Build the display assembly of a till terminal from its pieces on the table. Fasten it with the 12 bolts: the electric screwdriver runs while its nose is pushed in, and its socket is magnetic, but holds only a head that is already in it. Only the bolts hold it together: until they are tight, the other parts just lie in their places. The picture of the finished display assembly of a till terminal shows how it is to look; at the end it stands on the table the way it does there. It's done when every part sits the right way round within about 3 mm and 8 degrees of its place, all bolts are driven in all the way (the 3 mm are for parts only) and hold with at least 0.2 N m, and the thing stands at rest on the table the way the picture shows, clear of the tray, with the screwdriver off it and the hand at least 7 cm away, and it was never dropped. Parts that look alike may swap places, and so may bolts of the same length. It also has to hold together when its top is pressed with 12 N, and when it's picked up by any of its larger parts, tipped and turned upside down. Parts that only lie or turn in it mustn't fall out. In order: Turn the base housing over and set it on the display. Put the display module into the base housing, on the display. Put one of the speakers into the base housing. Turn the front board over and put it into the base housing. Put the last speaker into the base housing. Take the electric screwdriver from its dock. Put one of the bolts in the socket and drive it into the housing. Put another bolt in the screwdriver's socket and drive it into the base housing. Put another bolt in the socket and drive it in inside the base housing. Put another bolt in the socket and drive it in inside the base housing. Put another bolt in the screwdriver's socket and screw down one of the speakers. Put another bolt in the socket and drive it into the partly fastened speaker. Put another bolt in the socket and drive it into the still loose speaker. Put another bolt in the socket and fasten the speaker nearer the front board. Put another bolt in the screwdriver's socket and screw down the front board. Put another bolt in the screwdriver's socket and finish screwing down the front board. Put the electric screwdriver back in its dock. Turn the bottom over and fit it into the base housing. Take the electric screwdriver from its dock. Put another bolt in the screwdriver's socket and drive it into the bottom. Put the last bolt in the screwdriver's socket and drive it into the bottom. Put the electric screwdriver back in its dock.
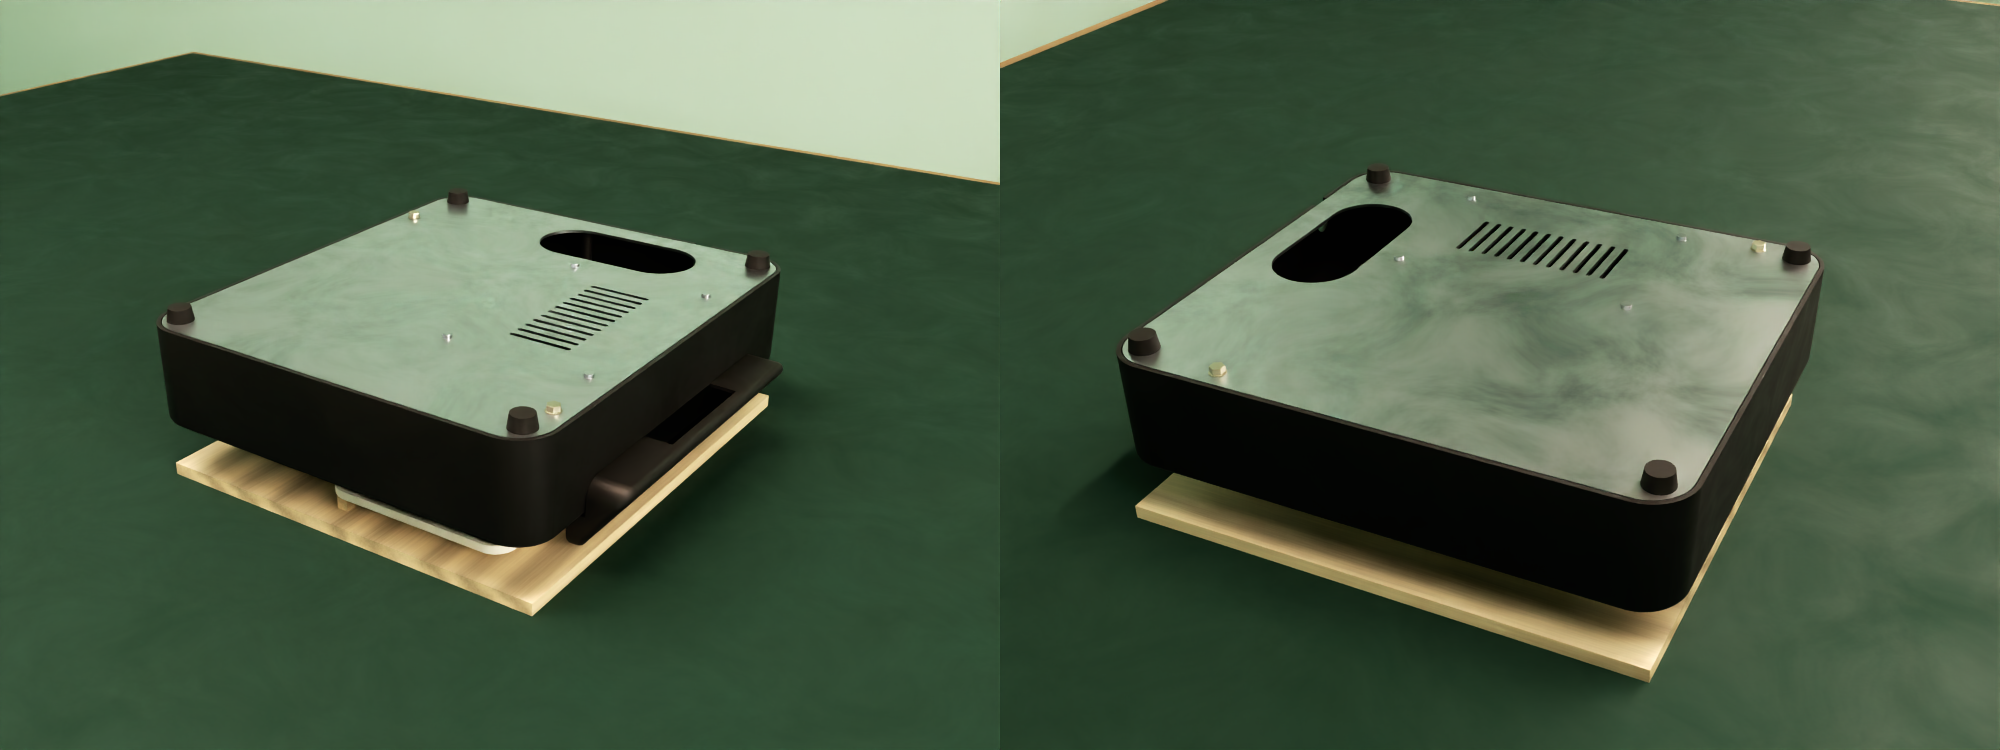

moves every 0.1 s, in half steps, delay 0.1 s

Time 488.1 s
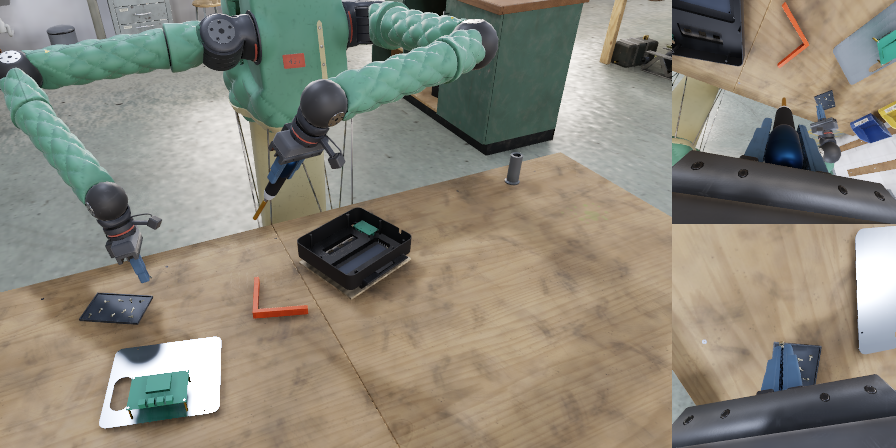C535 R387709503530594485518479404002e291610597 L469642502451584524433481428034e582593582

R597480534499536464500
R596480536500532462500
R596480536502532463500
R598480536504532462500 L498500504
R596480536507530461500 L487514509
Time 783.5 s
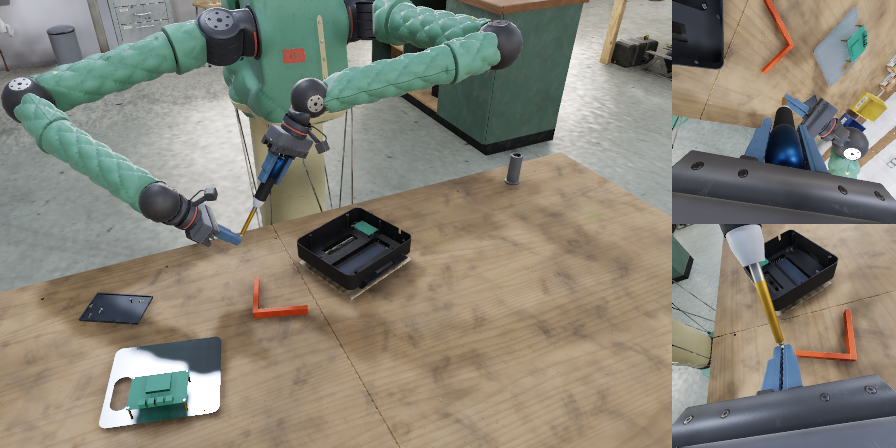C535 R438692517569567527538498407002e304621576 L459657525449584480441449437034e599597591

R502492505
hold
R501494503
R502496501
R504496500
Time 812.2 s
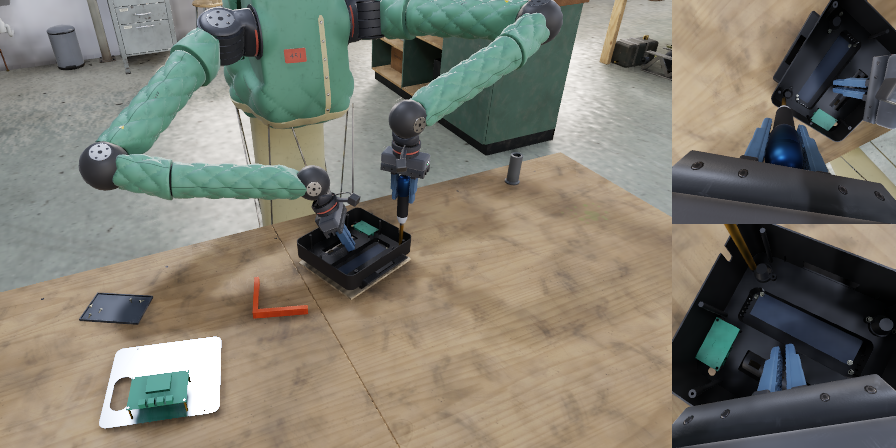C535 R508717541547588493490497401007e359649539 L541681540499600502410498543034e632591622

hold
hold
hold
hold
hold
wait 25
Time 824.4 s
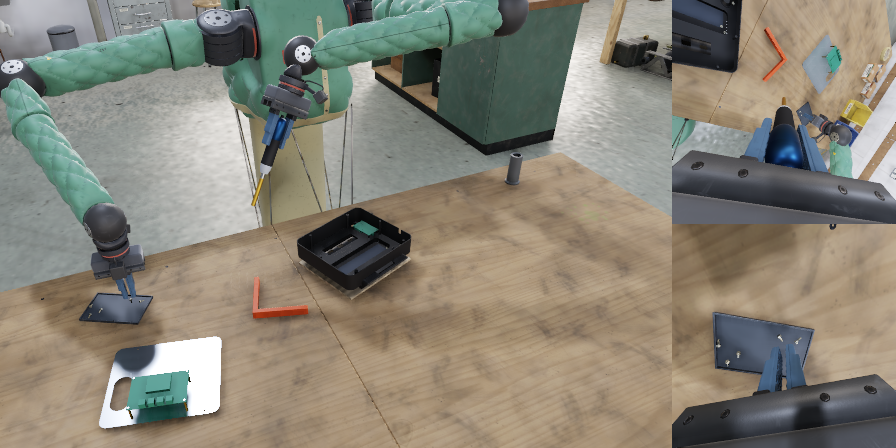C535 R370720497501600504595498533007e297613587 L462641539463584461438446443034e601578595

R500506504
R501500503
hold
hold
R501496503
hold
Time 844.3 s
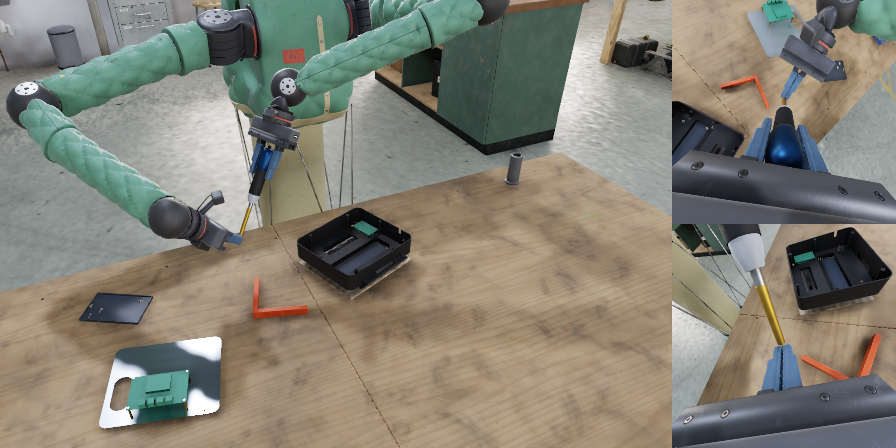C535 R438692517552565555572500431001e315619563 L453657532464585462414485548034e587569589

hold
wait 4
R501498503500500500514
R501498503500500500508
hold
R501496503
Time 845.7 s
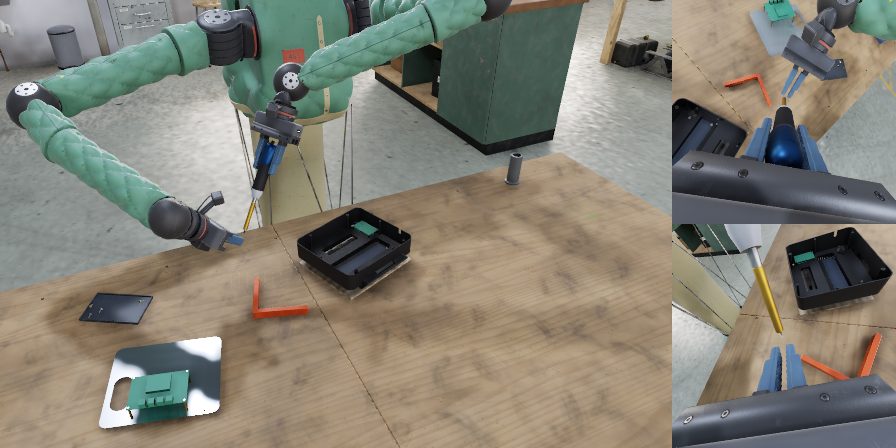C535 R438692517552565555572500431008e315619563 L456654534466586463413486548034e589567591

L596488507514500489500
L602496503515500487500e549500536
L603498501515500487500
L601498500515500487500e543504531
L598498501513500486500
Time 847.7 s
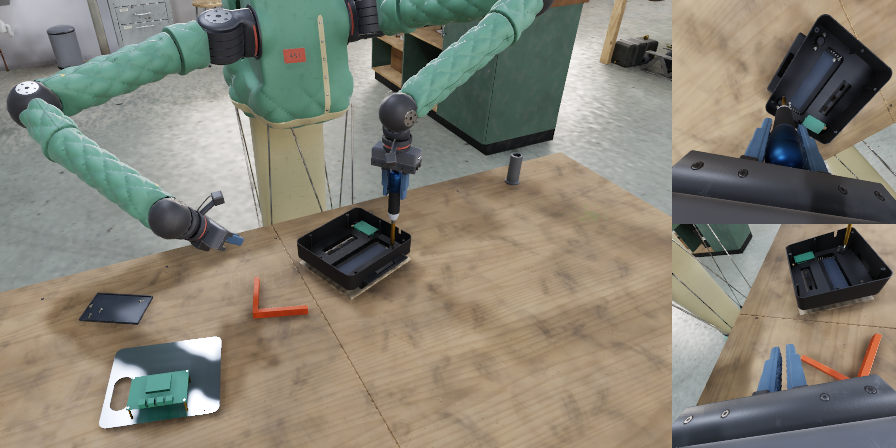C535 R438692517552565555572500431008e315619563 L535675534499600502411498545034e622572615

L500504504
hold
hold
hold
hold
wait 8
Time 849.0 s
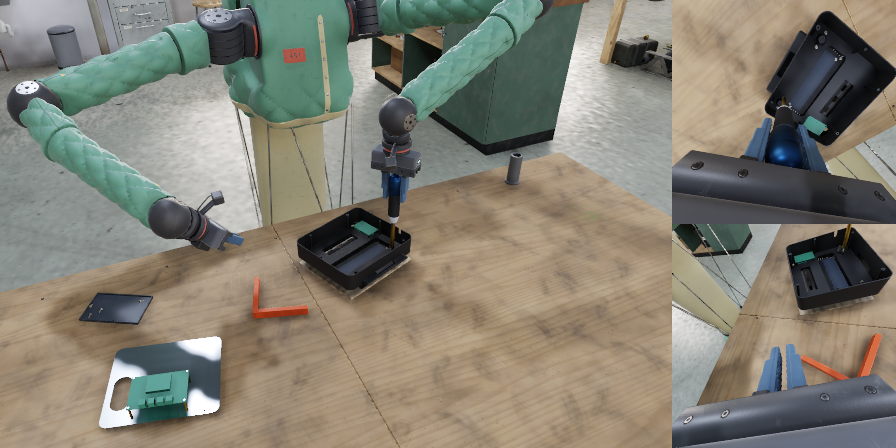C535 R438692517552565555572500431008e315619563 L534677535499600502410498545034e622573615

hold
hold
hold
hold
hold
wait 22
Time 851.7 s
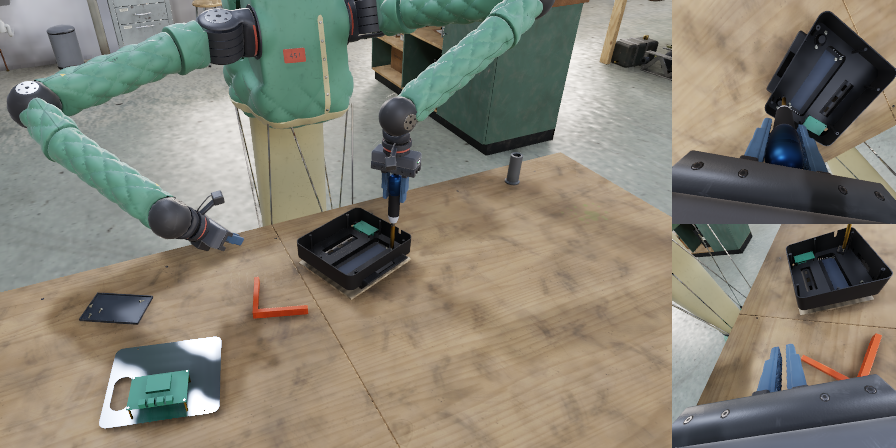C535 R438692517552565555572500431008e315619563 L534677535499600502410498545034e622573615

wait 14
L501496503
L501500503
L501504503
L501504503
hold
L503498503
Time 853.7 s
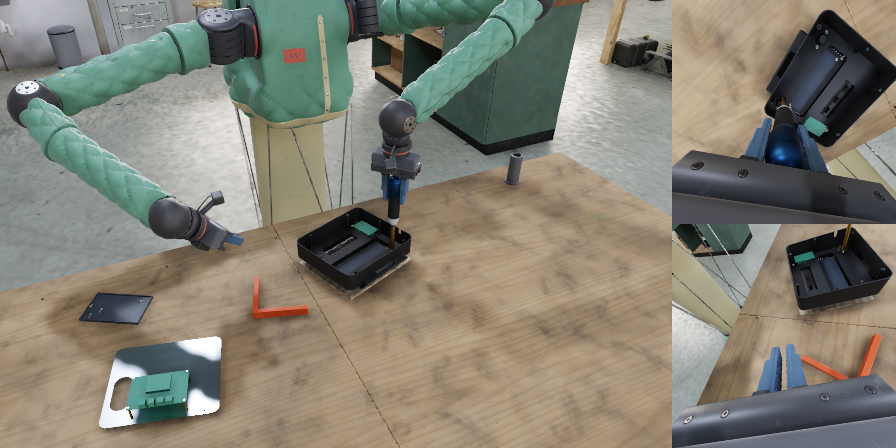C535 R438692517552565555572500431008e315619563 L534678535499600502410498545034e622574614

hold
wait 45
L499496502
L499498502
L501500503
hold
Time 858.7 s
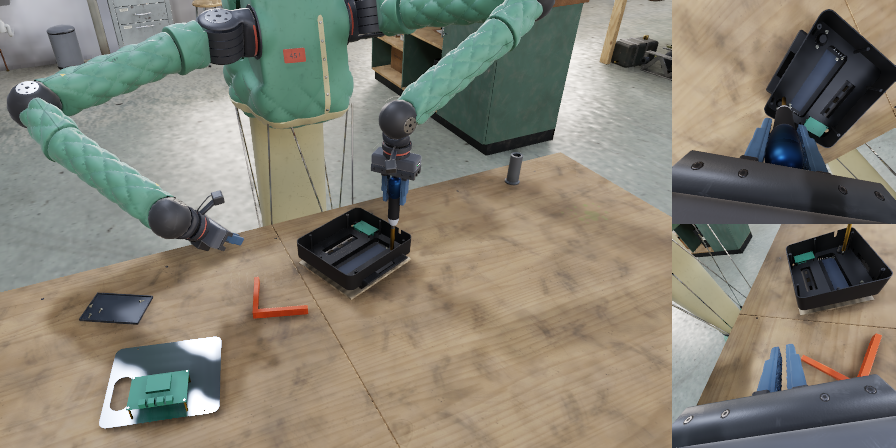C535 R438692517552565555572500431008e315619563 L534679535499600502411499545034e622574614

L503498503
L501498503
hold
hold
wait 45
R508490506498502504500 L500500504
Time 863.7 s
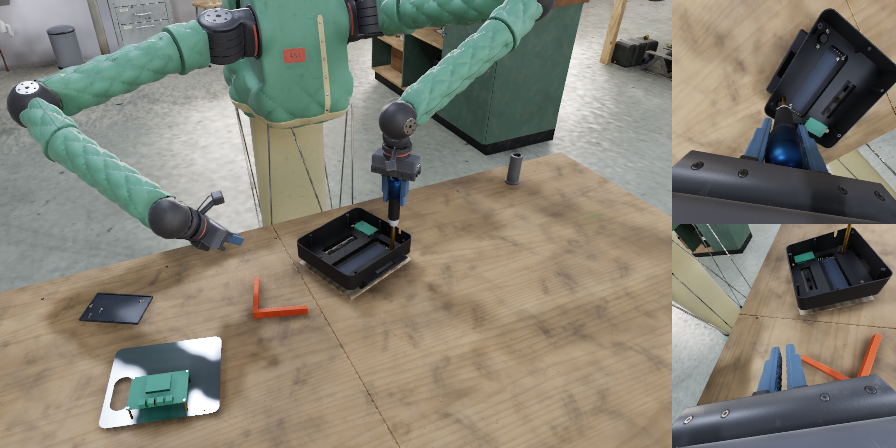C535 R438692517552565555572500431008e315619563 L535679535500600502410499545034e622575614

R524478511497508507500 L500504504e489506486
R543468516497516512500 L501506503
R561462521495522515500 L501508503
R571464524494526517500
R579466525492530518500 L501506503
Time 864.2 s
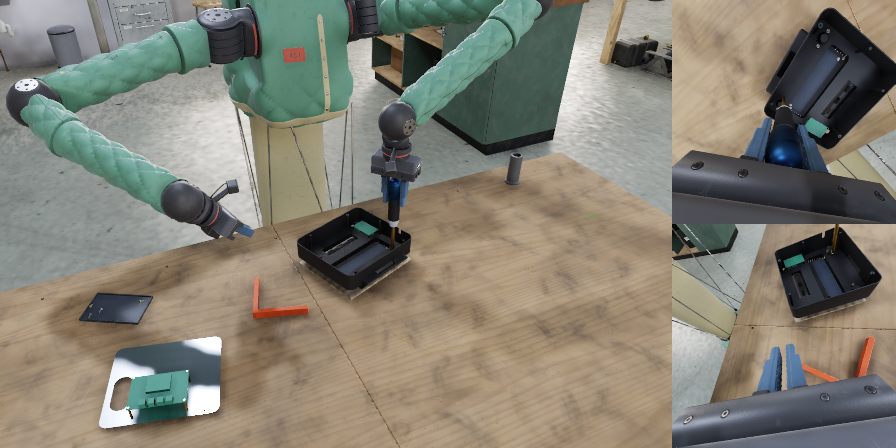C535 R446687520552571548564504424008e317617561 L535680535500600502410499545034e621574614

R584474528492534518500
R590480530492538518500
R591488531490540517500e554490450
R594494530491540515500 Le493514490
R592498529490540511500e572496445 L503504503
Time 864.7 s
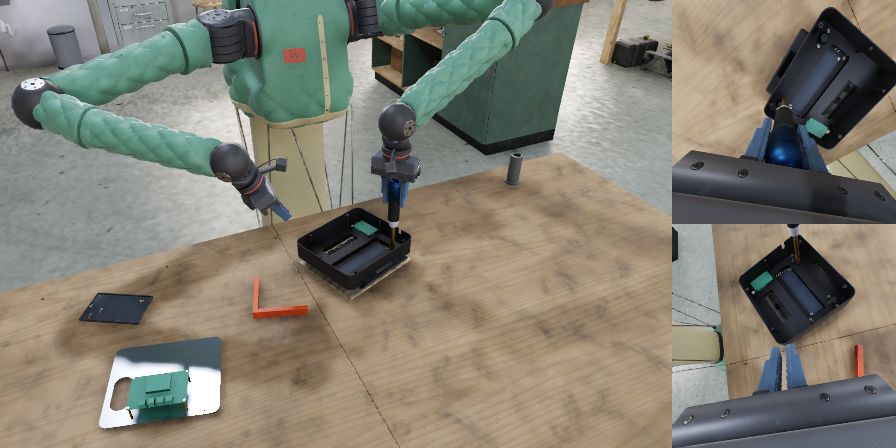C535 R470681528550583524534506406008e326614552 L534680534500600502410499545034e621575614

R596500531490542508500
R585518530492540507500 L500508504
R578530527491534505500
R560548519492526503500
R542560513495518502500e556532473
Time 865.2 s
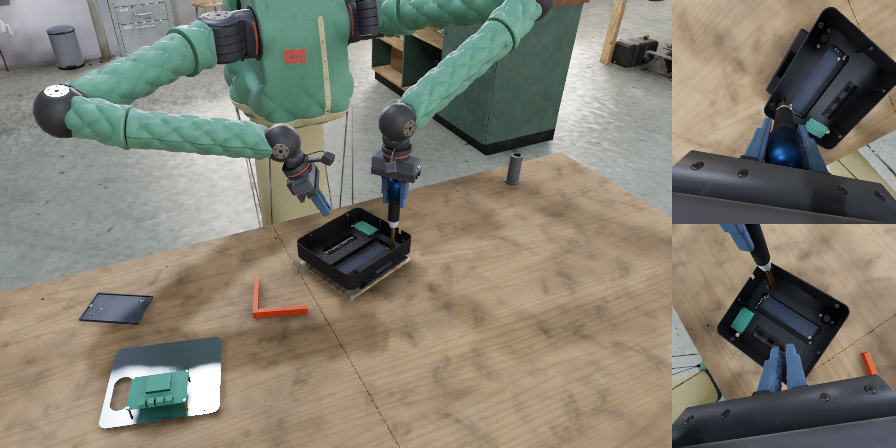C535 R496687535547588497496499400008e349616536 L535680535500600502410499545034e621575613

R524568509497510501500 Le496512489
R513572506e528538491 L501506503500500500500
R507578503
R509568500
R508564502
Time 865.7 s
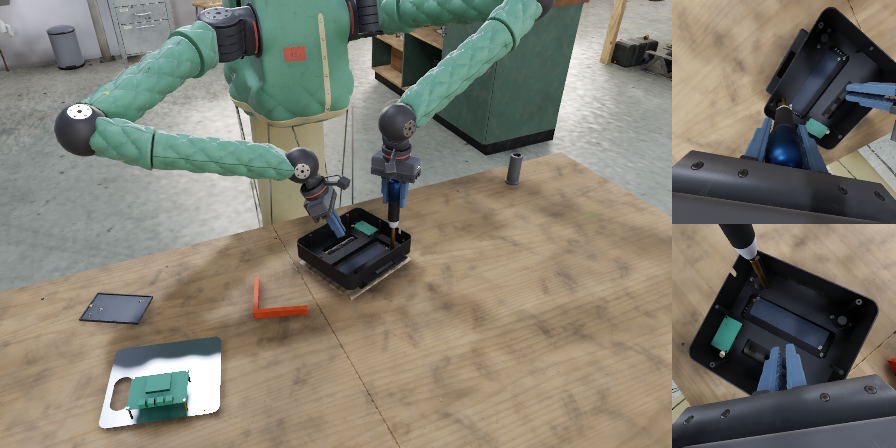C535 R501704536546589493490497401008e355624534 L535680534500600503410499544034e621574613

R505540503e516522494
R501524503
R502516501
R500510500
R499510502 L500506504
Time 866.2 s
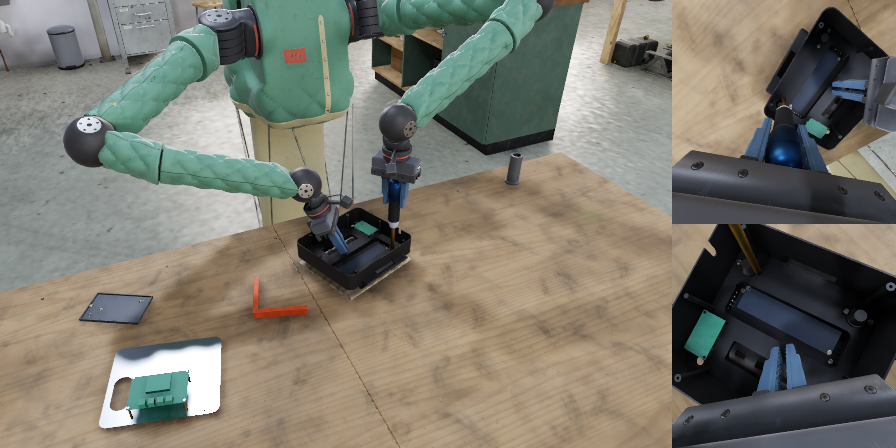C535 R503716536546588493490497401008e358630534 L535680534499600502410498544034e621575613

R501506503
R501504503
L503506503
hold
hold
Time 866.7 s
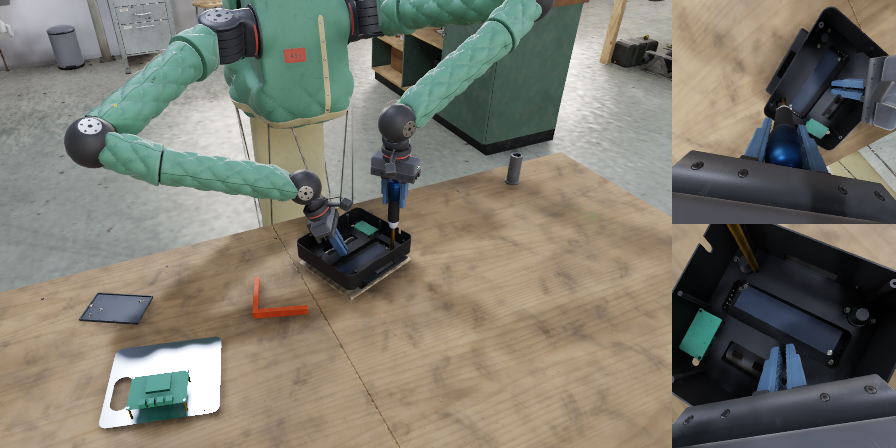C535 R502717536546588493490497401008e358631534 L535681535500600502410499544034e621575613

hold
hold
hold
hold
hold
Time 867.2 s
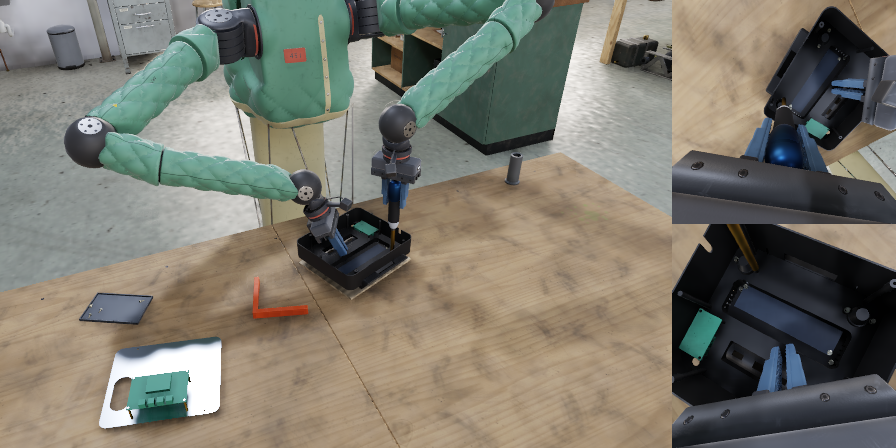C535 R502717536546588493490497401008e358631534 L535681535500600502410499544034e621575613

hold
hold
hold
hold
hold
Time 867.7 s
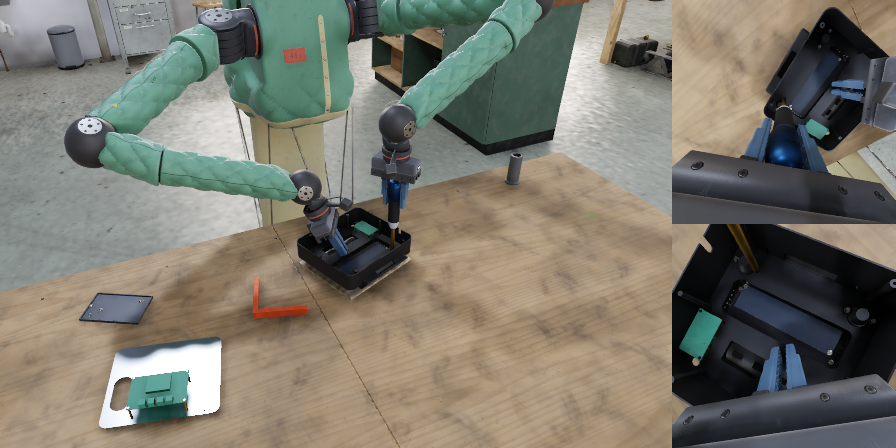C535 R502717536546588493490497401008e358631534 L535681535500600502410499544034e621575613

hold
hold
hold
hold
hold
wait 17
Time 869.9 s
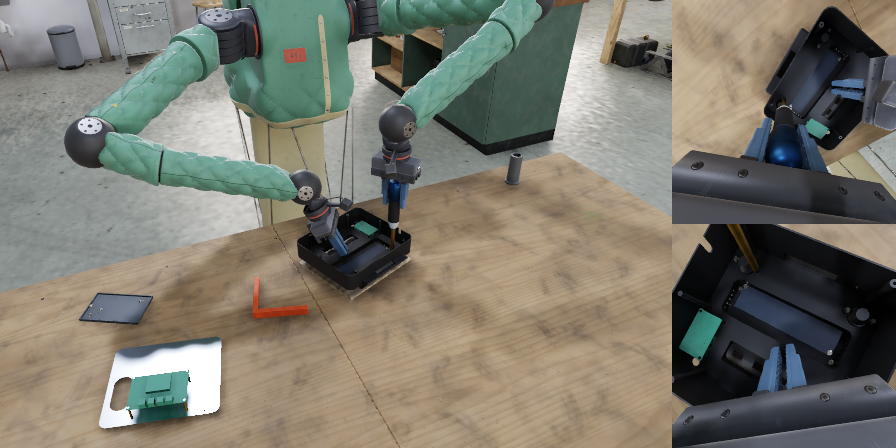C535 R502717536546588493490497401008e358631534 L535681535500600502410499544034e621575613

hold
hold
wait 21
L501502503
L501496503
L500490504
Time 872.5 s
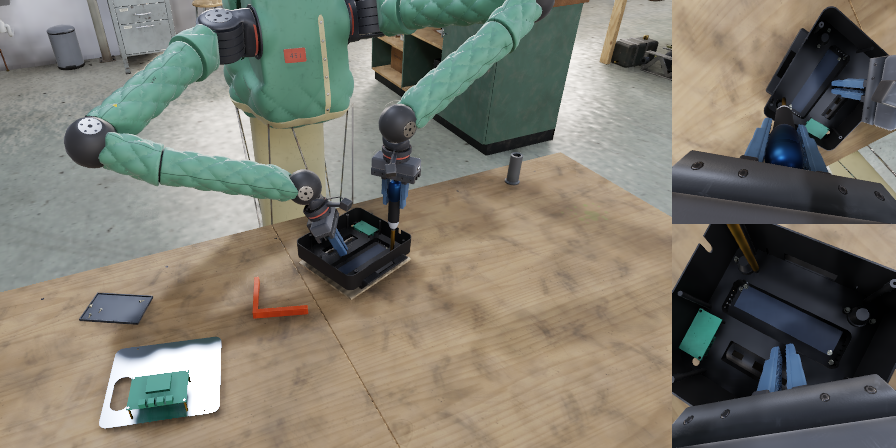C535 R502717536546588493490497401008e358631534 L535681534500600502410499544034e621575613

L502488505
L501486503
L501484503
L500488504
hold
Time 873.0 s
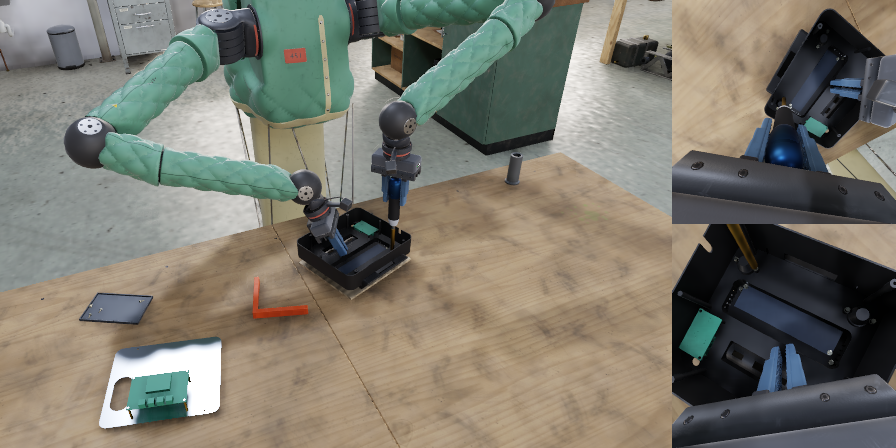C535 R502717536546588493490497401008e358631534 L535679535500600502410499545034e621574614

hold
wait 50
R500502504 L501494503
R498486504 L501478503
R493466506 L501458503
R484438506500502500500e487468500 L498436504
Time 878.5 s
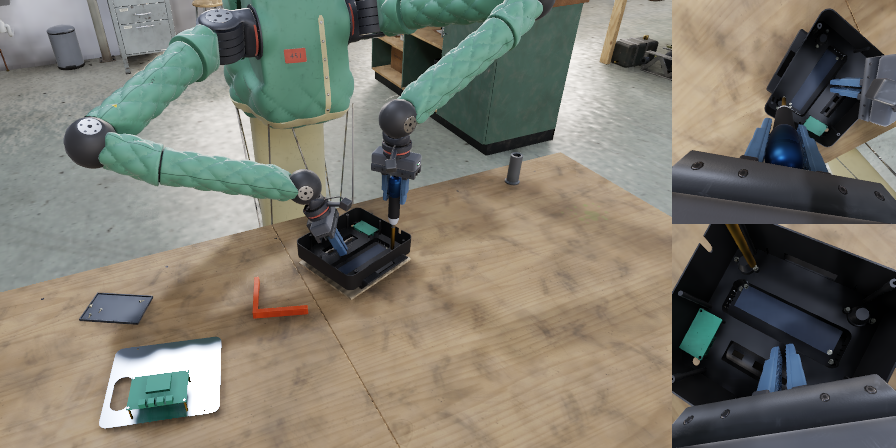C535 R502716536546588493490497401008e357629535 L535676535500600502410499545034e622572615

R478420505502504501500 L495420502500498500500e493470506
R461424499508514502500 L479418493503488503500
R438438491514530502500 L460426482505478509500
R420466483520544505500 L437446469508468512500
R413492478525552507500e441490537 L424462460510460516500e452506447
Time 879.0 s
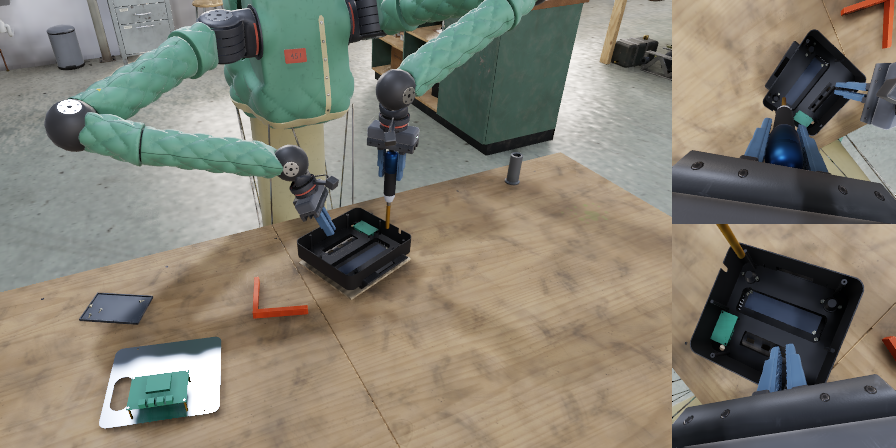C535 R490698535544590492473504404008e342620541 L528657532495600505406493533034e617565613

R412508475526556505500 L416472457514456517500
R412508477523556506500 L416474459515454516500
R414508480523556508500 L416476461516454514500
R413506478521558507500e452492537 L417474461517454515500
R413506478521558507500 L417472461520456514500e435520446
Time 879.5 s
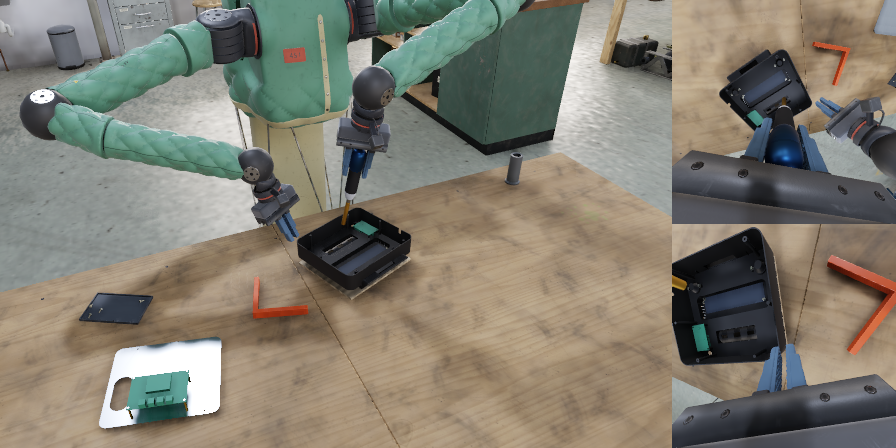C535 R468700528535593493432520430008e328619551 L507651521479597512402479494034e606566602

R415504478519556507500 L417474460521458512500
R411506479519558507500 L414472458521456512500
R408508480518560508500 L414476458524458511500
R413506479516560508500 L421474461524462509500
R412506477516560508500 L427476466524464509500
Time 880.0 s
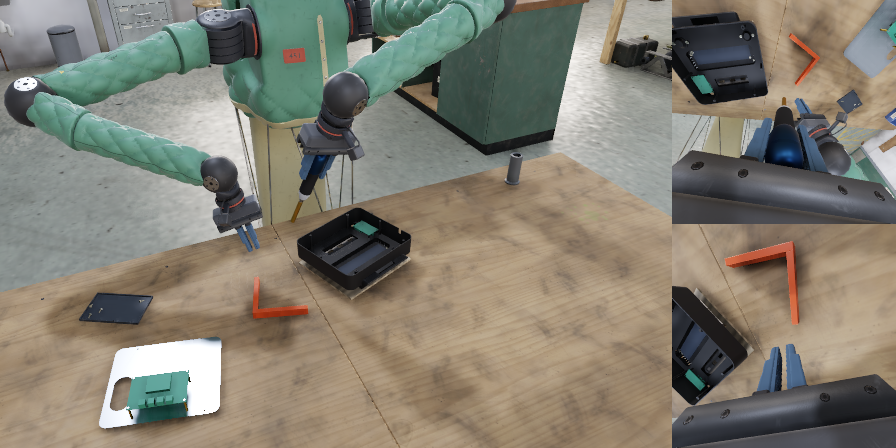C535 R441703521524597494403523488008e311616567 L481644508460589521419476447034e586570588

R413504478515558507500 L447480476516474508500
R413504478514558509500 L467486485511482505500
R415504478514558509500 L482488492507488503500
R413504478512560508500 L488490497505494503500
R413506478509560509500 L496494498
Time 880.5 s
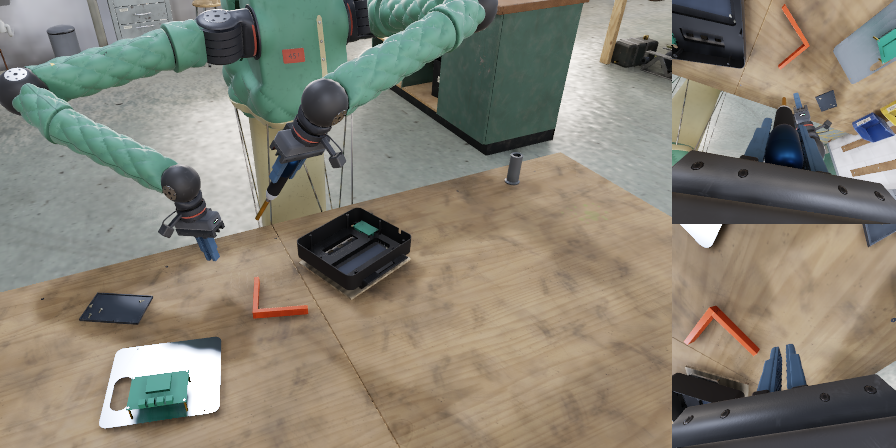C535 R419705514516599496410516540008e304614576 L470642503451584524432480429034e579572584

R411508479509560509500
R412508477509560509500
R412506477507560510500
R412504477507560510500
R412504477505560509500
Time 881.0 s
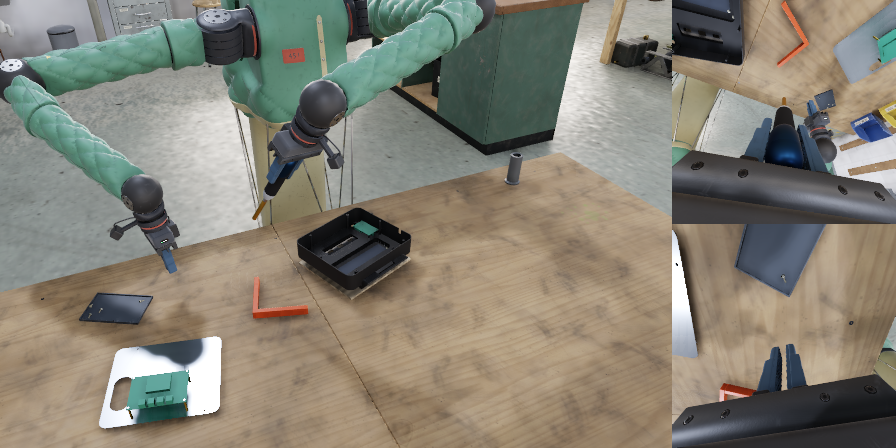C535 R391708506505600499452503587008e296611588 L469641502451584524433481429034e578572583

R411508479505562509500
R414512480503558508500
R427528482503550508500
R444546487501540507500
R468548492500524504500
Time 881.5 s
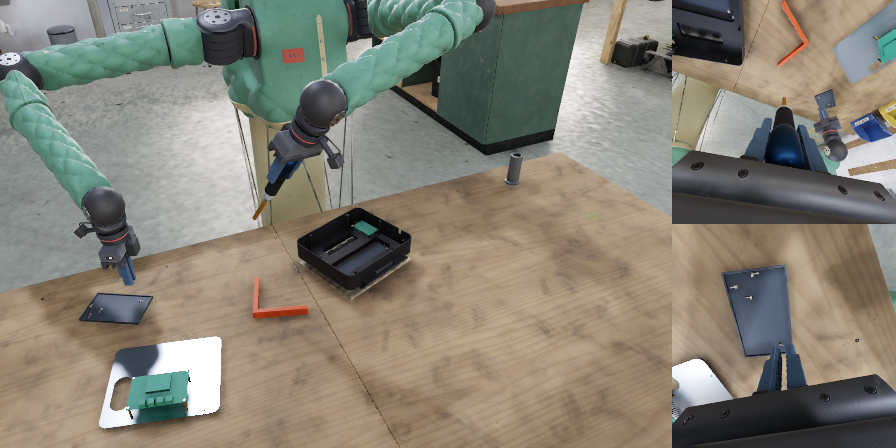C535 R369714500499600502503498600008e294611592 L469641502451584524433481429034e578573583

R486540498
R497526503499502502500
R501512503
R503504503
hold
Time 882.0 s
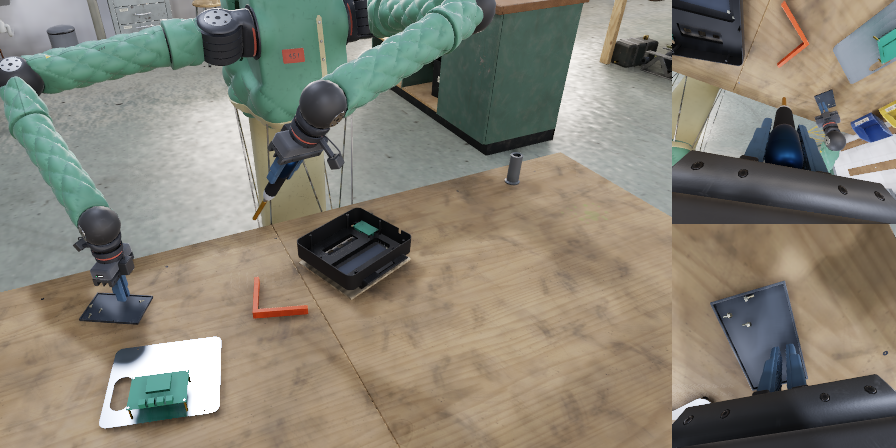C535 R365723499497600502511498599008e295612590 L469641502451584524433481429034e578572583

R501496503
hold
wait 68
R501480503 L504494515495498502500
R501460503500498500500 L508494530488496503500
R501436503500490500500 L513494543480494504500
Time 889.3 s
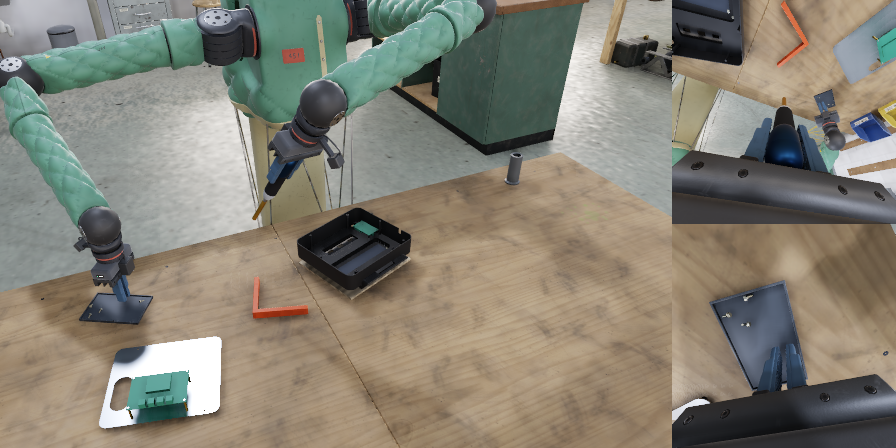C535 R365721499497600502510498599008e294611591 L469642504450584521434478428034e582571586

R499418502500480500500 L513494552477492507500
R496428498498466499500 L512494545480494506500
R497450497500450500500 L511494534485496504500
R494474495500442500500 L506498520492498503500
R494492495500438500500 L503498512497498503500
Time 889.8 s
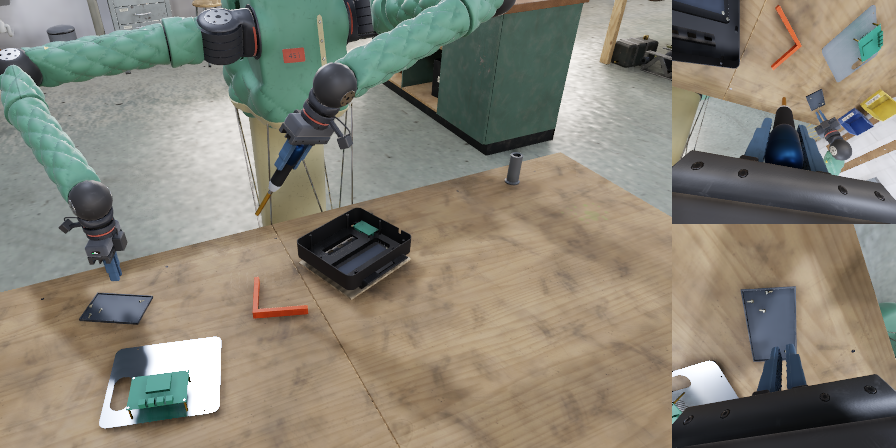C535 R365704498497600501479498598008e292608595 L472641514446584503439463430034e594565594

R495496496500438500500 L502496510497500501500
R496496498500438500500
R496496500499438502500
R496496500499440502500
R495494497500440500500
